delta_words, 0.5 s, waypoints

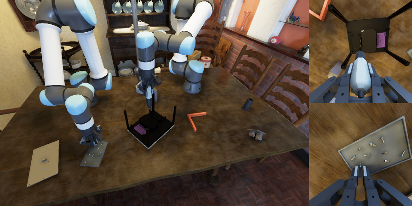R -329 651 434, -2 100 2, -52 1 -86, 10. L -34 457 626, 2 100 1, -74 2 -67, 32. Camera 1446, 0 66 76, 100 0 0

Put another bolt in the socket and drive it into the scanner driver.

R down 8 tipaway 0 L left 1 down 4 near 1 close 10
